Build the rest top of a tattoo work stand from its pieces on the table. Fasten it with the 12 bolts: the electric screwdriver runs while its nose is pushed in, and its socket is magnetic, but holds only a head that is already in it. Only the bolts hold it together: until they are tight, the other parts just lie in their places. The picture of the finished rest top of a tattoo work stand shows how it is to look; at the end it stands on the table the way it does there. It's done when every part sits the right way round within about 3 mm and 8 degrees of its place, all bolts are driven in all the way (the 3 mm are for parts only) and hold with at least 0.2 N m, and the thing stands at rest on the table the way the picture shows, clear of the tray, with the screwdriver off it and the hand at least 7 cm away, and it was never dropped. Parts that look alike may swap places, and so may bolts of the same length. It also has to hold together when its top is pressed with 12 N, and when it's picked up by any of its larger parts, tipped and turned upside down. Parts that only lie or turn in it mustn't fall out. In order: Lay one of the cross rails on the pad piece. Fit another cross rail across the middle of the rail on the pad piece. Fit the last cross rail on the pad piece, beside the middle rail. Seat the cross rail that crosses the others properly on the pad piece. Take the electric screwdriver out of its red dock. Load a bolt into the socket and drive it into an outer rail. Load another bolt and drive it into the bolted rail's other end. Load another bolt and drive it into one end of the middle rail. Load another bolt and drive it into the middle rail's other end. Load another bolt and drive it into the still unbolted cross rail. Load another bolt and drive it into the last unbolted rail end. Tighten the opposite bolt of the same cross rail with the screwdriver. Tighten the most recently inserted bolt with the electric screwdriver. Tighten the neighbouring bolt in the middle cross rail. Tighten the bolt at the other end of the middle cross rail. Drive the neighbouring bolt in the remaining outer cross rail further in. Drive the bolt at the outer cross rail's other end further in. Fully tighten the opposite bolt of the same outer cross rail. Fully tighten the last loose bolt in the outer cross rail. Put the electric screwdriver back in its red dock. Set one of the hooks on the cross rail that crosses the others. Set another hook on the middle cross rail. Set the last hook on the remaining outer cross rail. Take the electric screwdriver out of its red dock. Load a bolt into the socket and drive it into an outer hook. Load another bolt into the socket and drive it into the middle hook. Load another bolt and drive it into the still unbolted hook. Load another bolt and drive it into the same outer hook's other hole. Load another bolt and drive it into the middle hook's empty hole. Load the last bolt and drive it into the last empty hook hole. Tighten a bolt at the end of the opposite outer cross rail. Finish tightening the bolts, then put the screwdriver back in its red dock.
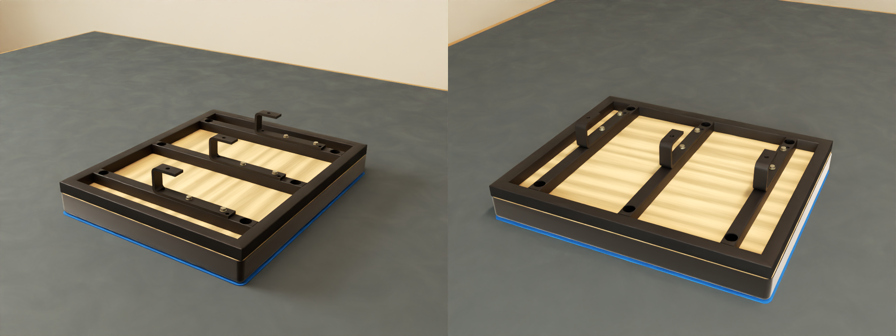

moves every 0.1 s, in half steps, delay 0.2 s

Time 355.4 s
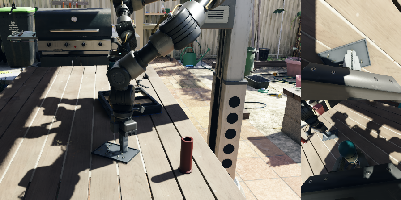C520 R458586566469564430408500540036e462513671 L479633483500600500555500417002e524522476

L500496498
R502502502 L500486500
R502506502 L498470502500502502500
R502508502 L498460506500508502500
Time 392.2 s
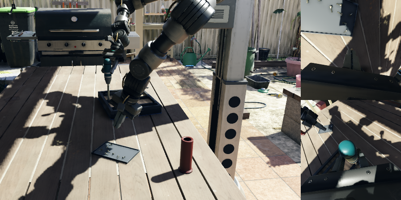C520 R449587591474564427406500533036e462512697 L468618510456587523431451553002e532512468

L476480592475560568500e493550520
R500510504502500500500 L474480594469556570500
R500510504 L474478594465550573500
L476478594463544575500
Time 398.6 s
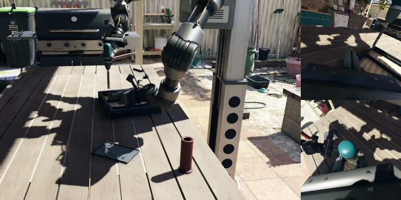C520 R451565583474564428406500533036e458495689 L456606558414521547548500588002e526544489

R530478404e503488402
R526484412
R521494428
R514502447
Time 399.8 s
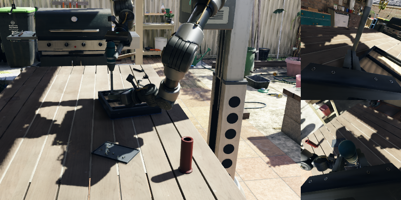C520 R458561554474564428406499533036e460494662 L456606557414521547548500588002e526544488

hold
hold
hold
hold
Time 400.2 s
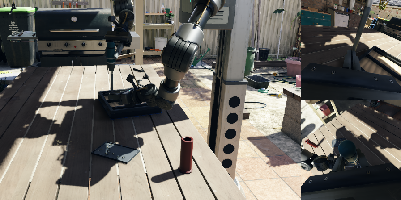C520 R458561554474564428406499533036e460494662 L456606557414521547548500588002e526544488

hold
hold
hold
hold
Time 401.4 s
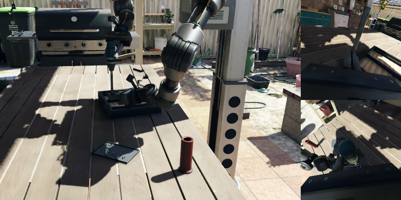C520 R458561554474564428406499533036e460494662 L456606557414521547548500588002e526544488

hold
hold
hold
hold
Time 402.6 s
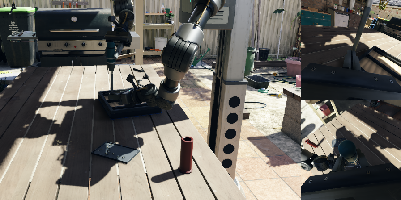C520 R458561554474564428406499533036e460494662 L456606557414521547548500588002e526544488

hold
hold
R498498502
R492500503
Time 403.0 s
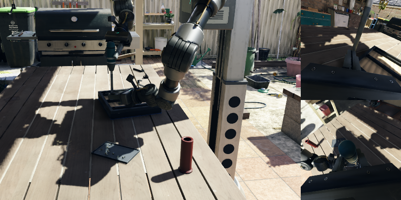C520 R458561554474564428406499533036e460494662 L456606557414521547548500588002e526544488

R486502505
R482502507
R486504507
R492506505
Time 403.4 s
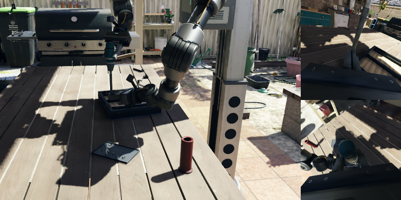C520 R457562554474564428406499533036e460495663 L456606557414521547548500588002e526544488

R500506502 L500498500
R500506502
R500504502 L500498500500500502500
R500506502 L500498502502500504500
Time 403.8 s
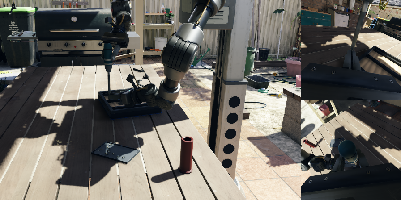C520 R455563555474564428406499533036e460496663 L456606557414521547548500588002e526544488

R500506502 L500496502505500508500
L500496500505500510500
R502506500 L500496500507500512500
R502510500 L500496500507500514500
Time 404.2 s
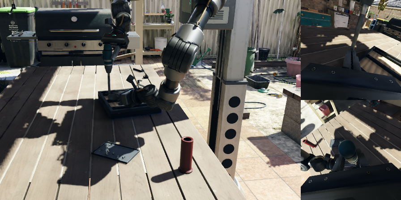C520 R455564555474564428406500533036e460496663 L456607558414519547548500588002e526545489

R502510502 L498494502509500515500
R500508502 L498494502509498515500
L498494502507498514500
L502496502505500512500
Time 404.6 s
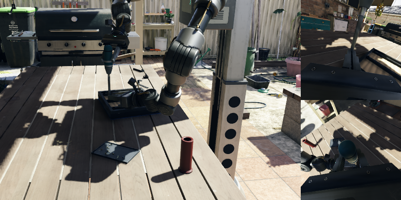C520 R455565555474564428406499533036e460497663 L455607557413509548548500588002e528550493

R500500500 L500494500505500508508
R500498500
R500498500
R502498502 L502496502500500502500
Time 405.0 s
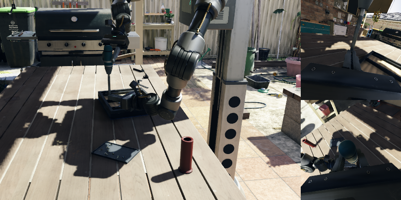C520 R455565555474564428406500533036e460497663 L455606558412502548548500588003e529553495

R502498502
hold
L500498500
R500500500 L500498500
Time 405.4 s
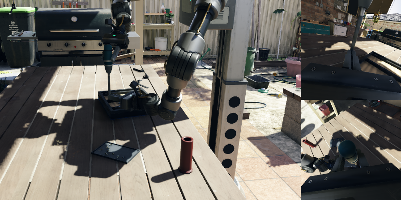C520 R455564555474564428406499533036e460497663 L455606558412502548548500588002e529553496

hold
hold
R502498500
R502494500
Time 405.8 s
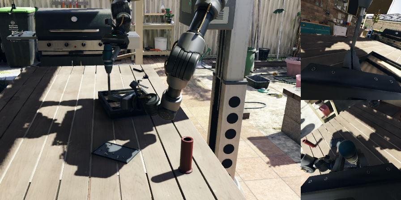C520 R455564555474564428406499533036e460497663 L455606558412502548548500588002e529553496

R502492500
hold
L502500500500500500508
hold
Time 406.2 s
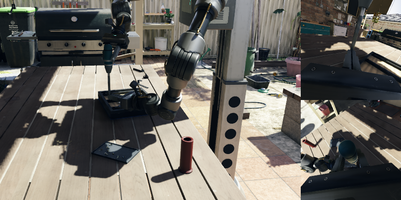C520 R455564555474564428406499533036e460496663 L455606558412501548548500588002e529553496

hold
hold
hold
hold
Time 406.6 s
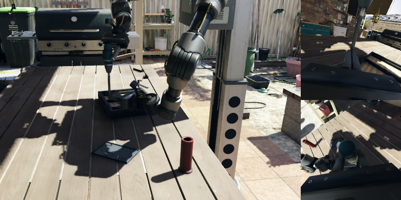C520 R455564555474564428406499533036e460496663 L455606558412501548548500588002e529553496

hold
hold
hold
hold
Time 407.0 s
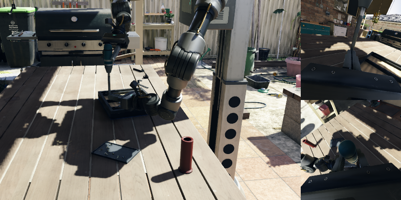C520 R455564555474564428406499533036e460496663 L455606558412501548548500588002e529553496

hold
hold
hold
R500498502
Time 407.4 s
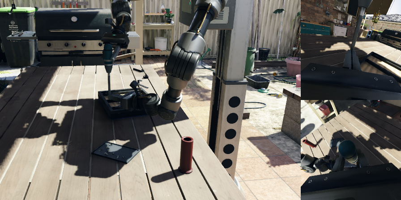C520 R455564555474564428406499533036e460496663 L455606558412501548548500588002e529553496

R500500502 L500502502498500500514
L500502502498500500512
L500500500500500500500
hold
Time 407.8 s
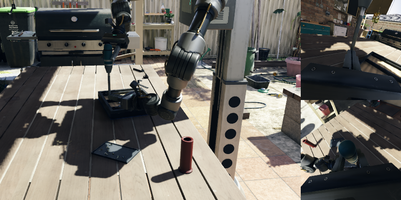C520 R455564555474564428406500533036e460496663 L455606558412502548548500588007e529553496

hold
L504498500
L510498495
R502494502 L521502485500500496500
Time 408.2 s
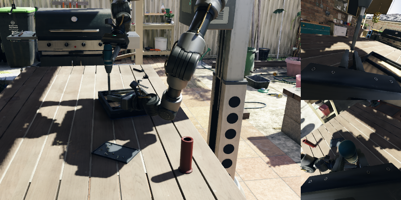C520 R455564555474564428406499533036e460496663 L455606558412502548548500588014e529553496

R502490502 L530504472501500490500
R511486511500496500500e497484510 L533510452504498476500
R522486525500490500500 L533514432505496462500
R537490548502480500500 L530518412508492445500
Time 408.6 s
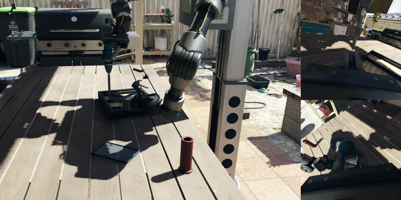C520 R455563555474564428406499533036e459495664 L460607554412505548548497588014e532550490

R553496569502472500500 L527524400509488431500
R564500584504466500500 L523526392509484425500
R572504591504462498500 L524526388507480423500
R575504595502460498500e498490586 L528526386505476423500e513390449
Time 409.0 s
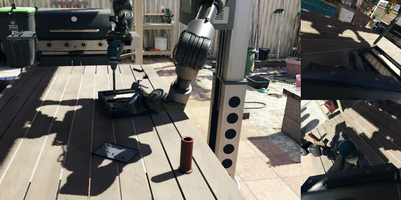C520 R462562563483565426402499522036e458493672 L465610539416531544539478589014e536536478

R577506597500460498500 L530524382503470424503
R577508597500460500500 L528524382499466426500
R575510595498460498500 L528524384495462428500
R573508593496460498500 L528522380491460430497
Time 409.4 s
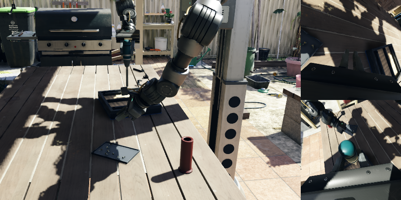C520 R478563583505566425400500493036e458492693 L471616513439572532503461592016e539512466

R571510593496462498500 L528520378487456431500e451464509
R562520580496468498500 L528520384484456435500
R549532565498474498500 L527518394482458441500
R531546542498482498500e510530523 L524518414483464453500
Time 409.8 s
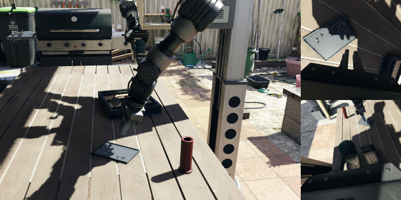C520 R491565601524565428405499468036e461494708 L477620490471595515461474589014e532505466

R515556521 L514518437486474467500e442510530
R507556508500496500500 L507518461491486481500
R504546502 L501512484495494490503
R502534502 L504510498
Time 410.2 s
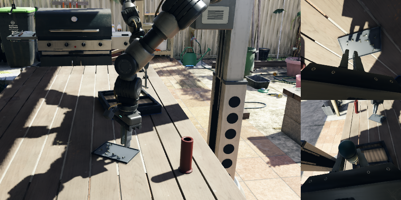C520 R497575609532564430409500458036e463501711 L481624474498600502438497579014e522506471

R502520502
hold
L498500500498500500497
R500498500
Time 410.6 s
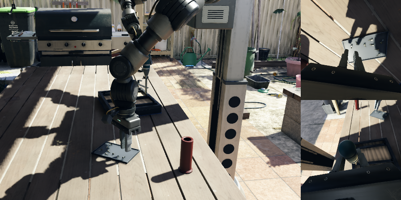C520 R497581609532564430409500458036e463505711 L481625473500600500437500578017e520507472

hold
hold
hold
hold
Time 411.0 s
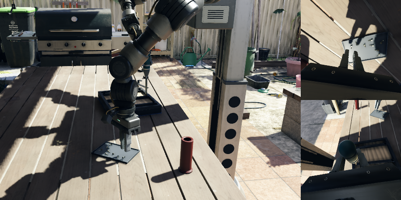C520 R497581609532564430409500458036e463505711 L481625473500600499437501578014e520507473

L500500500500500500503
hold
hold
L500500502500500500497
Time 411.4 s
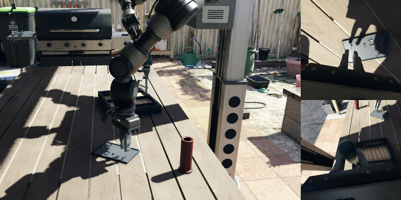C520 R497581609532564430409500458036e463505711 L481625473500600499437501578014e520507473

hold
hold
L502498500
hold
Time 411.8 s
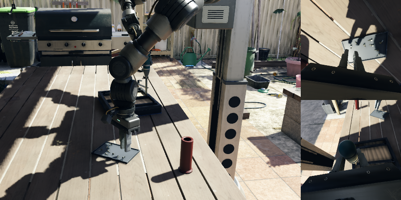C520 R497581609532564430409500458036e463505711 L481626473500600499437501578014e520507473

hold
L500500500
L500500500500500500503
hold
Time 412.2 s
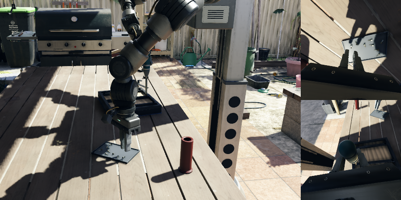C520 R497581609532564430409500458036e463505711 L481625473500600499437501578014e520507473

L500500500500500500497
hold
hold
hold
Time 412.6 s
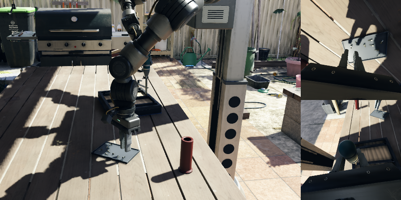C520 R497581609532564430409500458036e463505711 L481626473500600499437501578014e520507473

hold
hold
L500498500500500500503
hold
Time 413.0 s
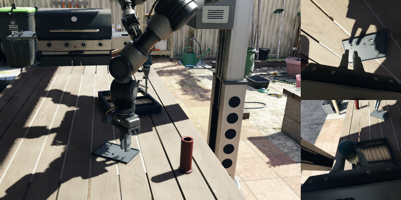C520 R497581609532564430409500458036e463505711 L481626473500600500437501578014e520507473

hold
L500500500500500500497
hold
hold
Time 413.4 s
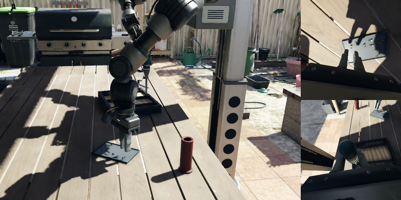C520 R497581609532564430409500458036e463505711 L481625473501600500437501578017e520507473

hold
hold
hold
hold
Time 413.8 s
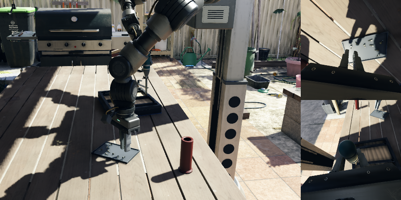C520 R497581609532564430409500458036e463505711 L481625473501600500437501578014e520507473

L502500502500500500503
hold
hold
L500498500500500502497
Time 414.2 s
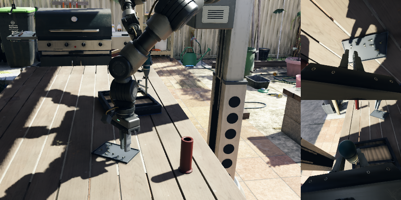C520 R497581609532564430409500458036e463505711 L481626473501600500437501578014e520507473

hold
hold
hold
hold
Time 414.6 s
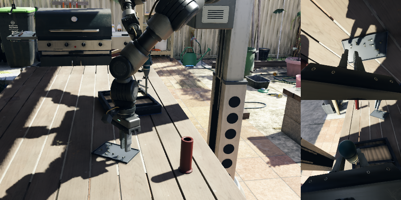C520 R497581609532564430409500458036e463505711 L481625473500600500437500578014e520507472

hold
hold
L500500500500500500503
hold
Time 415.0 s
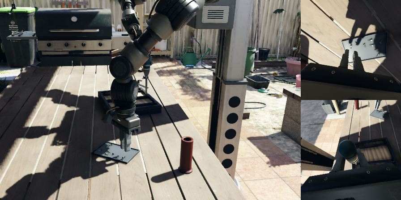C520 R497581609532564430409500458036e463505711 L481625473500600500437500578014e520507472

hold
L500500500500500500497
hold
hold
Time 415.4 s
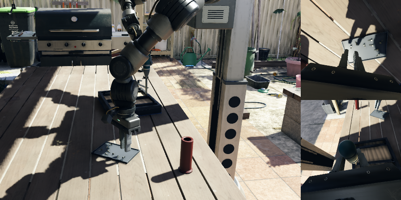C520 R497581609532564430409500458036e463505711 L481625473500600500437500578017e520507472

hold
hold
R500500500 L502500500
R502508500 L502506500500496500500
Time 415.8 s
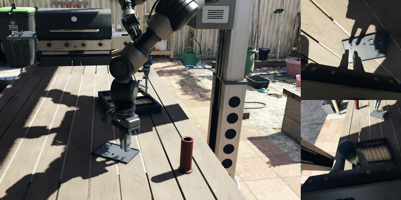C520 R497581609532564430409500458036e463505711 L481626473500600500437500578014e520507472

R502514500 L502516502500492500503
R502514500 L500526502500486500500
R500510500 L500532502500486500500
R500508500 L500528500500488500497
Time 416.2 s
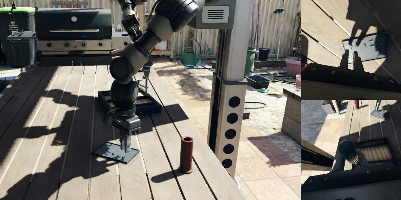C520 R497583609532564430409500458036e464506710 L481628473500600500434500575014e520510473

R500506500 L500520500500492500500
L500512502
R502498502498500500500 L500508500
L502504500
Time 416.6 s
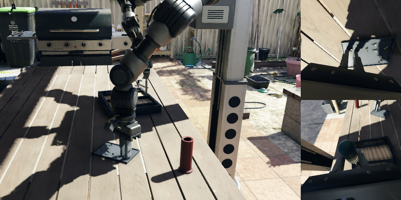C520 R497585609532564430409500458036e464508710 L481633473500600500429500570014e519513475

R500498500
hold
L502504500502500500497
hold
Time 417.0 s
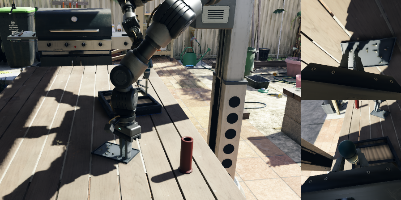C520 R498585609532563430409499458036e464508710 L481633473500600500429500570014e519514475

hold
L500504502500502500497
hold
L498504502500500500497
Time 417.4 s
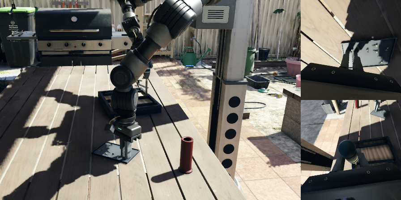C520 R498585609532564430409499458036e464508710 L481633473500600500429500570006e519514475

hold
hold
hold
hold
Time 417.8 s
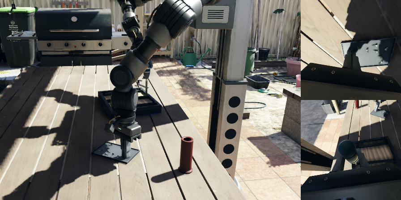C520 R497585609532564430409499458036e464508710 L481633473500600500429500570002e519514475

hold
hold
hold
hold
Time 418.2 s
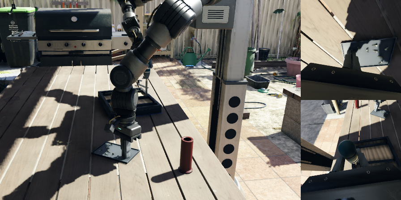C520 R498585609532564430409499458036e464508710 L481633473500600500429500570002e519514475

hold
hold
hold
hold
